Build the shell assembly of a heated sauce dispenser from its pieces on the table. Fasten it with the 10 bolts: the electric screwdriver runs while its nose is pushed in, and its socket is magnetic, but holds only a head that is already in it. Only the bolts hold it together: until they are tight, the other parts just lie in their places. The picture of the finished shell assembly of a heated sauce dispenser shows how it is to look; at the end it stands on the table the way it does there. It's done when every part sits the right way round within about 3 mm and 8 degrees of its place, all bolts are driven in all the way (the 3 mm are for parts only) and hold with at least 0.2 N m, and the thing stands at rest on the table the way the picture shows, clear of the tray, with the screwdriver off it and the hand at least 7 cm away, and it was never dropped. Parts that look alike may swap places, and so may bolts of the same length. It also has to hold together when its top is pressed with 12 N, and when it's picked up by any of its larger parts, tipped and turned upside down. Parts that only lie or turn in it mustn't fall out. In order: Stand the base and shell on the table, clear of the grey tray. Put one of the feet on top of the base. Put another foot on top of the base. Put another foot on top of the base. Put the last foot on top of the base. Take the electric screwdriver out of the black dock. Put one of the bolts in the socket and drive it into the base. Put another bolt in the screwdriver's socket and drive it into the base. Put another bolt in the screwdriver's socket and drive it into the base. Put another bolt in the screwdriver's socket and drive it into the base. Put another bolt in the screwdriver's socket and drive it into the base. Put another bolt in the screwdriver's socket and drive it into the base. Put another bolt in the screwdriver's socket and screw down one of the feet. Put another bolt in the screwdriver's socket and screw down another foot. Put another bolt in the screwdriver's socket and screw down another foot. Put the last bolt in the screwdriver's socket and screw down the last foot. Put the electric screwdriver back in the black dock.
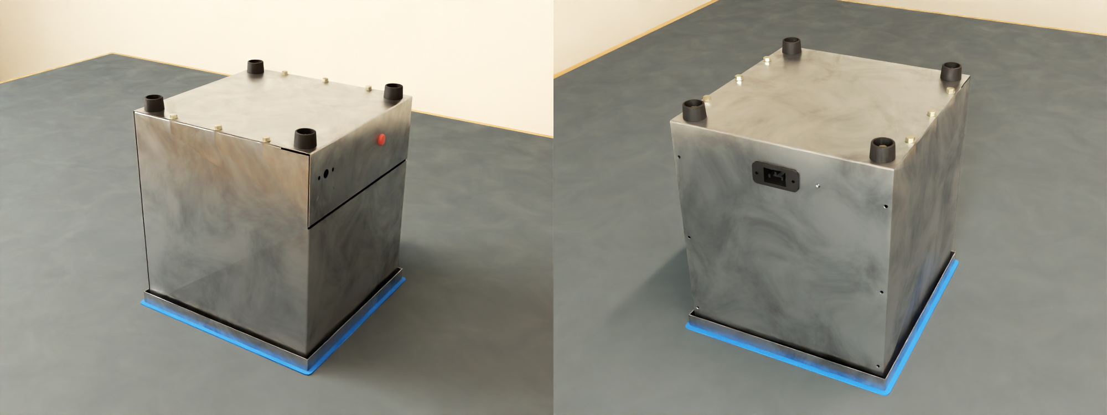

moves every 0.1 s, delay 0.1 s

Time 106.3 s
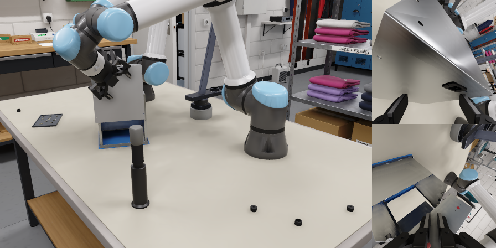C521 R433576582571548449567431528013 L446576533532560574566430528086

hold
hold
hold
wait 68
R503500494 L499501510
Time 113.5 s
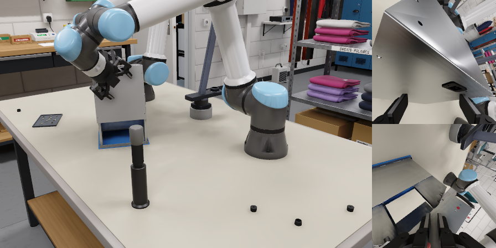C521 R433576582572548450566430528013 L446576533532559574566430528086

R503502498498501500500 L500502513499499500500
R503503501497501500500 L500503516
R503504501 L500505516
R502506499 L499506514500500500500
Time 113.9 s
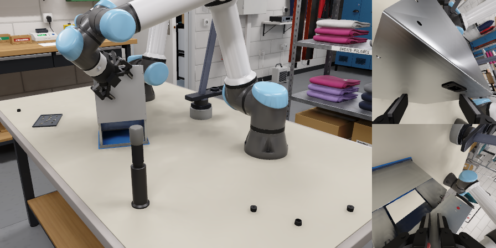C521 R433577584572548449566431529013 L447577536532560573566430529086

R502507496 L499507511
R502506494 L500508509
R502505493498501500500 L500507508
R502504493499501500500 L499506507
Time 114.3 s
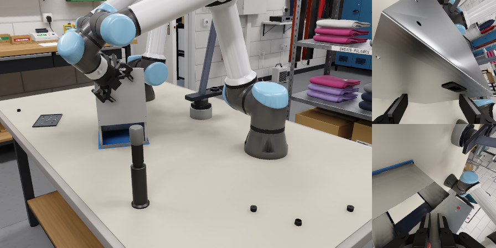C521 R433581585572547449566431529013 L447580537532561573566430529086

R502501493500501500500 L499506507502499501500
R503499493502501501500 L499508507504499501500
R503498492504501501500 L500510507506500502500
R503498492506501501500 L500512507507500502500
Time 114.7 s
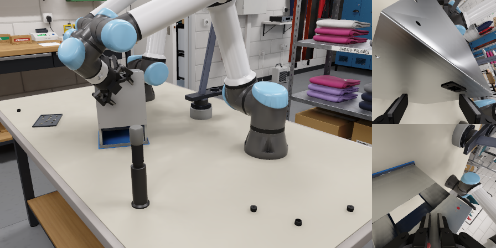C521 R433582584571550451567431527013 L447583536532558575567430526086

R503498492506501502500 L499512508508499501500
R502499492505501502500 L499511508508499501500
R503500493504501501500 L499509508506499501500
R503500493502501501500 L499506509504499501500
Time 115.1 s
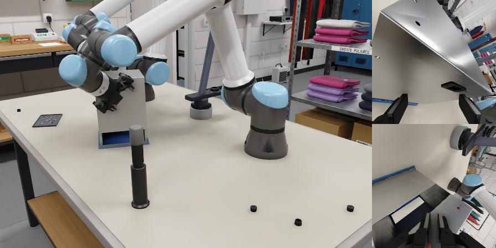C521 R434581584570557456569430519013 L447588536530551581569430519086

L499503509
R503499494499501500500
hold
R503500494
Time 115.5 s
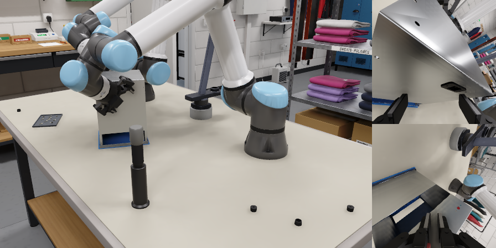C521 R434581583569558458569430517013 L447589536530549582569430517086

hold
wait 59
R503502494 L499502508
R503504494499500500500 L499505508501500500500
R503507494 L499509509
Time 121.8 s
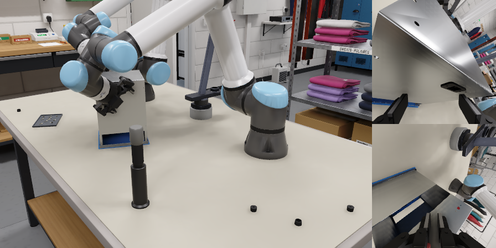C521 R434582583569558458569430517013 L447590536530549582569430517086

R503511494499501500500 L499512509501499500500
R502513494 L499513509
R502513494 L499513509
R502511494 L499512509
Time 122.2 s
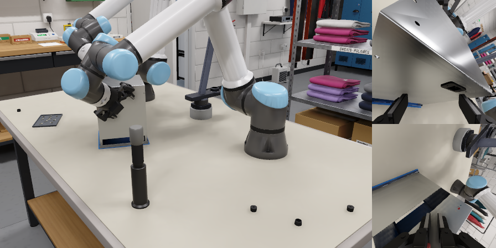C521 R434587583569559458569430517013 L447595536529549582569430517086

R503509494 L499510509
R502506494 L499506509
R502502494
hold
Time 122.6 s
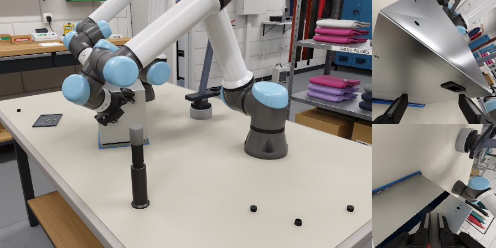C521 R434590583569559458569430517013 L447598536529549582569430517086

L499500509
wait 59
R503500494 L499502509501500500500
R503502494499501500500 L499504509
R502504494 L499505509
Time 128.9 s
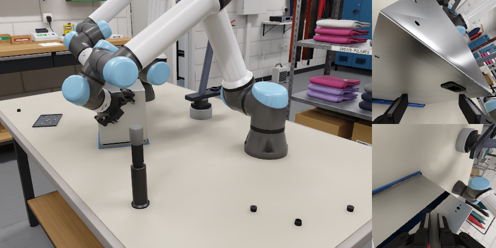C521 R434590583569559459570430517013 L447599536529548582569430517086

R502505494 L499506509
R502505494 L499507509
R502505494 L499506509
R503505494 L500506509501500500500
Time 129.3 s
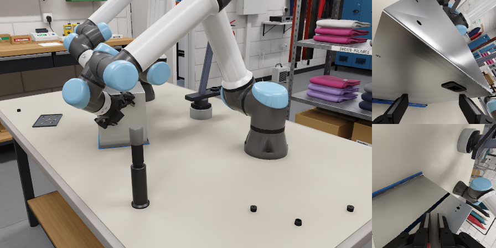C521 R434593583569559459570430516013 L447601536529549582569430517086

R502503494 L499504509
hold
hold
hold
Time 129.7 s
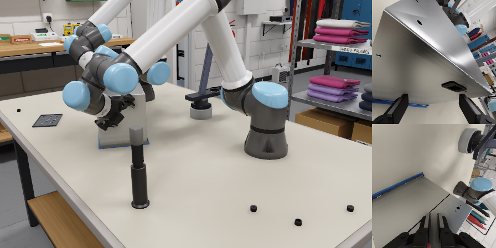C521 R434594583569559459569430517013 L447602536529548583569430516086

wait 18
R502500495 L500501507
R502500496 L500501506
R501500498499501500505 L501501503
R501500500 L501501501
R500500503 L501501499
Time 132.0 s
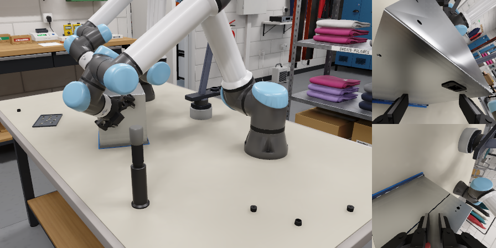C521 R434594583569559458569430517018 L447602536529548583569430516086

R500500505 L502501496
R500500504 L502500496
hold
L500500499
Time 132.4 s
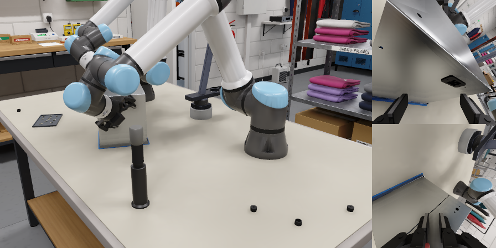C521 R434594585569559457570430517018 L448603535529548583569430516086

hold
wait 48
R499499501 L500499499
R496495503 L498496496
R493490505 L497491491
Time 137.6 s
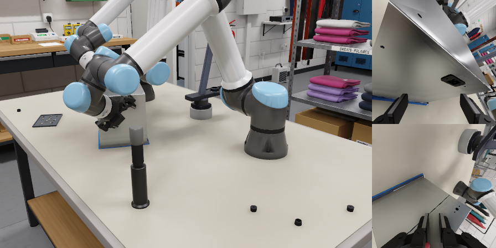C521 R433593585569559457570430517018 L447602534529548583569430516086

R486482508 L496483483
R478476512500500501512 L496478475499501501460
R467479516503502502500 L506482467497504503460
R458488519506505503500 L519490461495506505460
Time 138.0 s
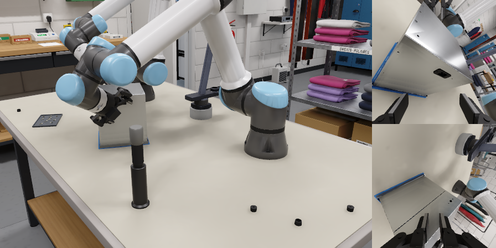C521 R426585590568560457571431516030 L446595525529550582571431516073

R454502519508507504500 L530501462493508507473
R453513519509508505500 L536508465492510508500
R452517519510508506500 L539511467491511509500
R453517519510509507500 L539511467491511509500
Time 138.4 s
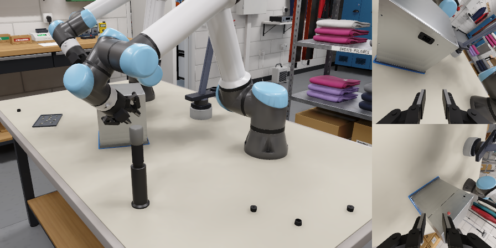C521 R406587598559568457576435500030 L459596509532561573580441514031

R452517519510509507500 L540511466491511509500
R452517519510509507500 L539512466490511509500
R453517519510509507500 L538512467490510509500
R452517519510509507500 L539512467490510508500
